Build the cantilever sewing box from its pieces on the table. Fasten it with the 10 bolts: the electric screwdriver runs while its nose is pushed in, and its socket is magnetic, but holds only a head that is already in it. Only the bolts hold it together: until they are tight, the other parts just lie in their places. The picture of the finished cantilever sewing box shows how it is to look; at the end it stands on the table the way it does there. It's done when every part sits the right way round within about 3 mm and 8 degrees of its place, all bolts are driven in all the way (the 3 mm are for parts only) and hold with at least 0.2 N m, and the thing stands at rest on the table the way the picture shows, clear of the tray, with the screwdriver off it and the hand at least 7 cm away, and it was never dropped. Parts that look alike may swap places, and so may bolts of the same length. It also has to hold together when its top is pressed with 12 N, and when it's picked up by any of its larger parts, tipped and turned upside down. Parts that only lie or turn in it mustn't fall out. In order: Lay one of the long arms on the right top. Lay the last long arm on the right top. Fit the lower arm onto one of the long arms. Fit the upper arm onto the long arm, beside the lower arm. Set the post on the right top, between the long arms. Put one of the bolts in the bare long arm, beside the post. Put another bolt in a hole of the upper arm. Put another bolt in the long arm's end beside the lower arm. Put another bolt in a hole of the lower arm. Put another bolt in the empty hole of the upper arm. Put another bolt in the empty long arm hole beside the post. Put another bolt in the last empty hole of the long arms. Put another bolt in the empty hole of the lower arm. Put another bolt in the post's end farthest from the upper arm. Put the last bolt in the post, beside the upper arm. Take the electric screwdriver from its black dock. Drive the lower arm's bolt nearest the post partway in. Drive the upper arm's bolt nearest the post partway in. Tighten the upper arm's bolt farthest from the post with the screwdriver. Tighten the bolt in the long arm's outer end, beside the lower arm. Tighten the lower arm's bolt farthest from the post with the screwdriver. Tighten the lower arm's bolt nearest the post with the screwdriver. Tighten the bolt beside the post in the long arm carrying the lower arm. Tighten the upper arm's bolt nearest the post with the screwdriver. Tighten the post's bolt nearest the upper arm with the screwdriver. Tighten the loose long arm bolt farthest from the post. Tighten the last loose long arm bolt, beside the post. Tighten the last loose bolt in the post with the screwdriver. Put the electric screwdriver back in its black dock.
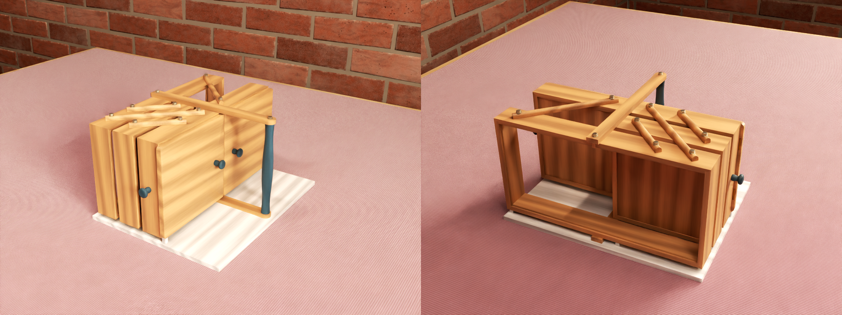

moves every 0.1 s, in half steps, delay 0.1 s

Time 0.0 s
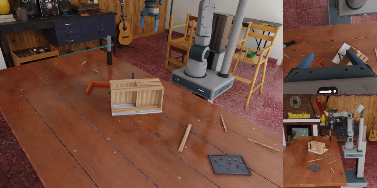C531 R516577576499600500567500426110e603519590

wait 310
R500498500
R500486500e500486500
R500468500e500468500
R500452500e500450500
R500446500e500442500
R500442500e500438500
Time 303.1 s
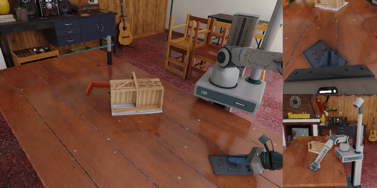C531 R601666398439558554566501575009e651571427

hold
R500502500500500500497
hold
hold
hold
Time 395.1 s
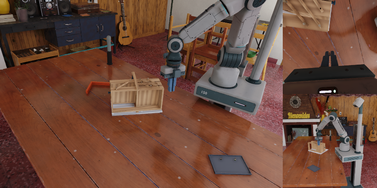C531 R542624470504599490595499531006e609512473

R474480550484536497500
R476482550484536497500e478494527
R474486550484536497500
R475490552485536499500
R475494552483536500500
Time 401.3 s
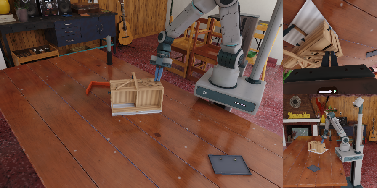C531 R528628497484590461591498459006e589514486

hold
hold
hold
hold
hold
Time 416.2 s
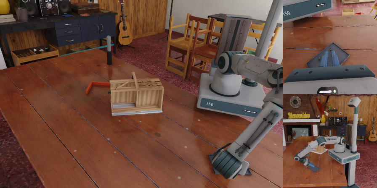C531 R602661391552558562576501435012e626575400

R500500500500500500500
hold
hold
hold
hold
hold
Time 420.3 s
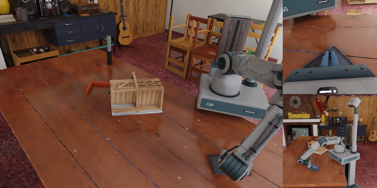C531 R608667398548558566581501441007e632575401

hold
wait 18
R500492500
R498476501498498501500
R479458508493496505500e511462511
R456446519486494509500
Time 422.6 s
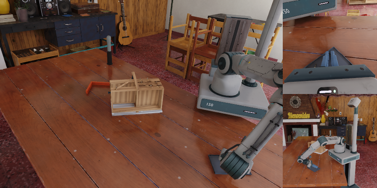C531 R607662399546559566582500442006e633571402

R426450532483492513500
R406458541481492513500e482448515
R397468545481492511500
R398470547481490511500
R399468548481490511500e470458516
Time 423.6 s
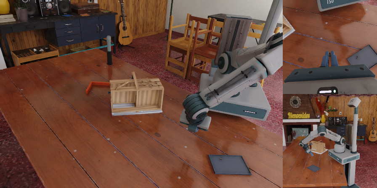C531 R560643422523586545589499455006e619546412

R414464566480490510500e458450535
R418464567478490510500
R423464567478490510500
R423466574478490510500e452452548
R422466576480492510500
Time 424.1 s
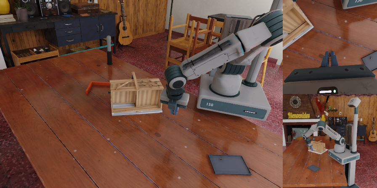C531 R539634439513595529593499463006e607533423

R422466576480492510500
R425466579479492508500
R431468583478490508500e445460570
R436468586478490508500
R440466584478490508500
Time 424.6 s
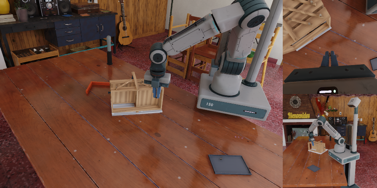C531 R521626460504599511595499470006e592522439

R441468588477492506500
R447476592479492506500e446482573
R453484597479492506500
R460490600477490506500
R464494605476490505500
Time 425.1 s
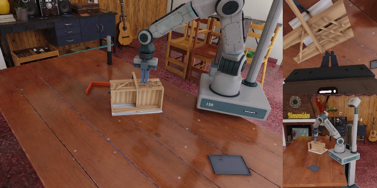C531 R508620483499600491598499478006e578518459

R467496606476490505500e440510574
R470500603478492504500
R470500603478492504500
R470500607476492505500
R467500606476490505500
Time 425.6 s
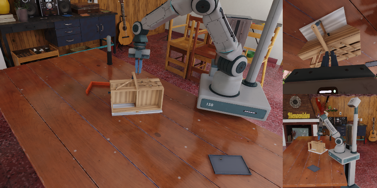C531 R500620510498596471599498486006e562522480

R468504597478492504500
R472508585478492504500e442550579
R482520556484494502500
R492530524
R498524501
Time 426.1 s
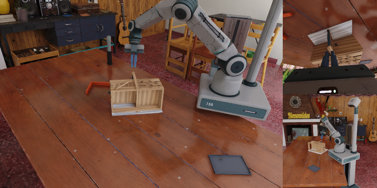C531 R494624528498590456600498493006e550533496

R500510500500500500500
hold
R500500500
hold
hold
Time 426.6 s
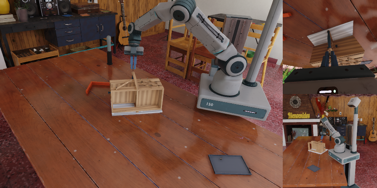C531 R494625528498590456600498493006e549534496

hold
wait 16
R502508499
R503514501
R501514502
R500510500
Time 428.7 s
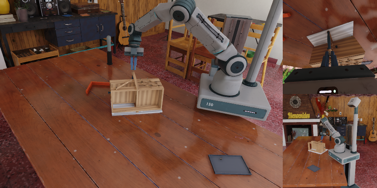C531 R494627528498590456600498493006e548534497

R499506498
R501506497
hold
hold
hold
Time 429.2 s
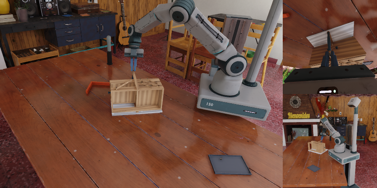C531 R494628528498590456600498493006e548535497

hold
hold
hold
hold
hold
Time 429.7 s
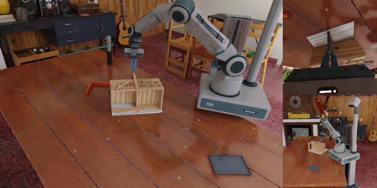C531 R494628528498590457600498493006e548535497

hold
hold
hold
hold
hold
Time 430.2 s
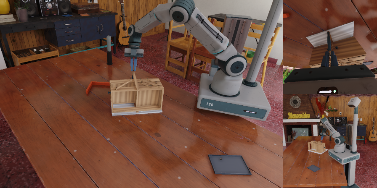C531 R494628528498590457600498493006e548535497

hold
hold
hold
hold
hold
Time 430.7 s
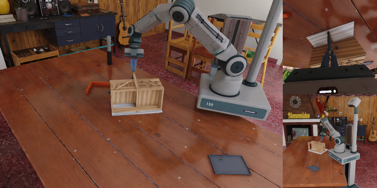C531 R494628528498590457600498493006e548535497

hold
hold
hold
hold
hold
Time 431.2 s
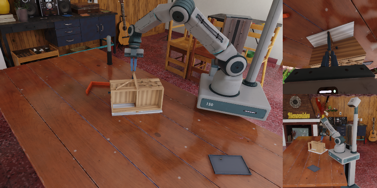C531 R494628528498590457600498493006e548535497

hold
hold
hold
hold
hold
hold
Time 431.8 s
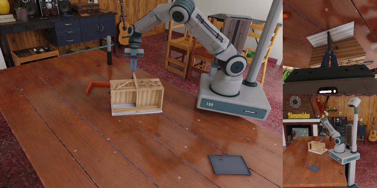C531 R494628528498590457600498493006e548535497

hold
hold
hold
hold
hold
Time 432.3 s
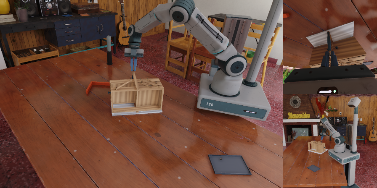C531 R494628528498590457600498493006e548535497

hold
hold
hold
hold
hold
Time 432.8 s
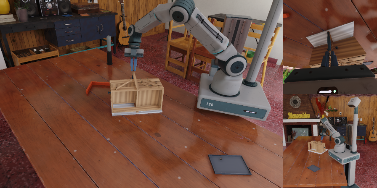C531 R494628528498590457600498493006e548535497

hold
hold
hold
hold
hold
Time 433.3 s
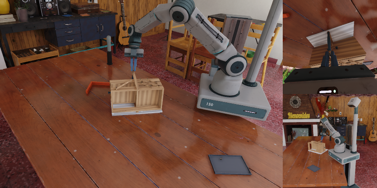C531 R494628528498590457600498493006e548535497

hold
hold
hold
hold
hold
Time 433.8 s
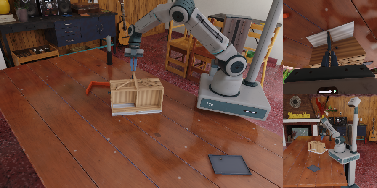C531 R494628528498590457600498493006e548535497

hold
hold
hold
hold
hold
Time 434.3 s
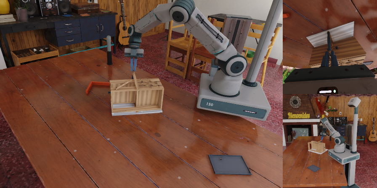C531 R494628528498590457600498493006e548535497

hold
hold
hold
hold
hold
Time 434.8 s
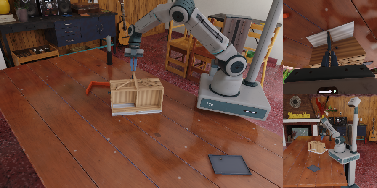C531 R494628528498590457600498493006e548535497

hold
hold
hold
hold
hold
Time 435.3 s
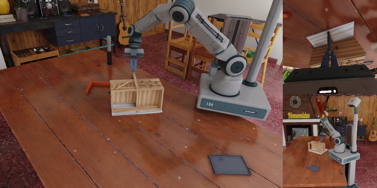C531 R494628528498590457600498493006e548535497

hold
hold
hold
hold
hold
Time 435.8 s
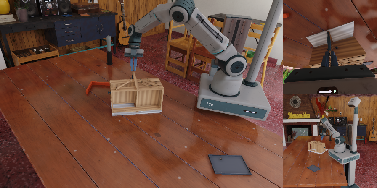C531 R494628528498590457600498493006e548535497

hold
hold
hold
hold
hold
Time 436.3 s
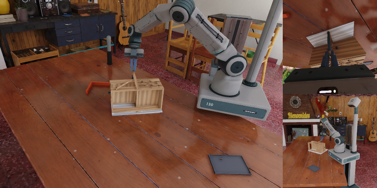C531 R494628528498590457600498493006e548535497

hold
hold
hold
hold
hold
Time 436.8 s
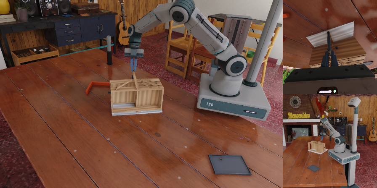C531 R494628528498590457600498493006e548535497

hold
hold
hold
hold
hold
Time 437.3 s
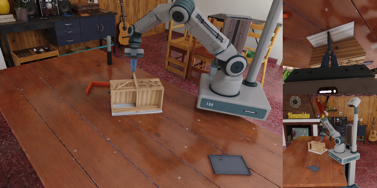C531 R494628528498590457600498493006e548535497

hold
hold
hold
R500500500
hold
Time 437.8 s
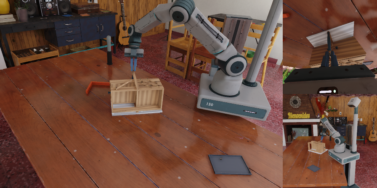C531 R494628528498590457600498493006e548535497

R500502500
R500504500500500500505
hold
hold
R500488500
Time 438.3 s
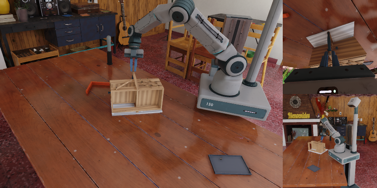C531 R494629528498590456600498493011e548535497

R502474499
R508462480500506500500
R512460453500514500500
R519472420500518500500
R525488401500518500500e552454438
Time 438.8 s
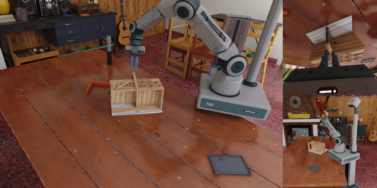C531 R496621519495590457599499485011e555527491

R530498391500518500500
R531498388500518500500
R532496390500518500500
R532500392500518500500
R537502392500518500500e566468459
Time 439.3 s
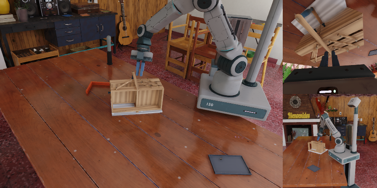C531 R504621492488590458595499469011e571516478

R542502395500516500500
R547506397502516499500
R548514401503516497500
R552524406509516495500
R554532410512514493500
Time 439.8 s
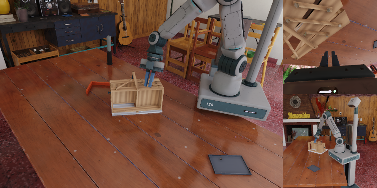C531 R516624466483591463589499455011e587510470

R556538411516512492500
R557540413519512489500e536508437
R562542415523512487500
R566544418524512485500
R567544422526512484500
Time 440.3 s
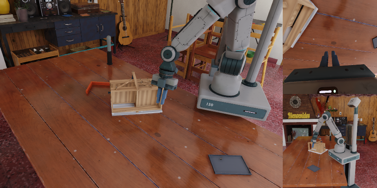C531 R531634444489598482584499446011e597512454

R567542422527512481500e548546395
R569540421528512479500
R572540424530512478500
R570538429531510476500
R568536430531508476500
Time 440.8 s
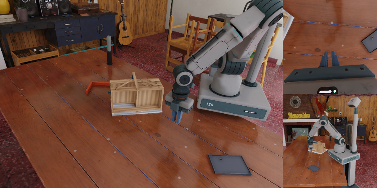C531 R549645425506599508578500437011e609526429

R567534433529508474500e526574426
R566532437529508474500
R565528444531508474500
R562524449530506472500
R561522452528504472500
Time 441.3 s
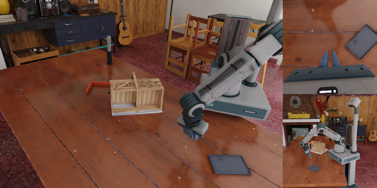C531 R565652409529590533574501432011e613545413

R560518454528504472500
R560518454528506472500e489572464
R557518453527506471500
R557518453527504471500
R556518456526504473500
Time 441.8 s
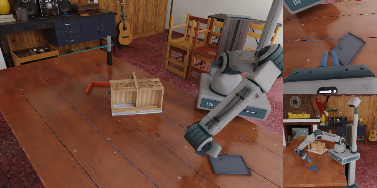C531 R580657397550569552571501430011e609562405

R543518467520504480500
R527518479512502487500
R510512492504502494500
R503506497
hold
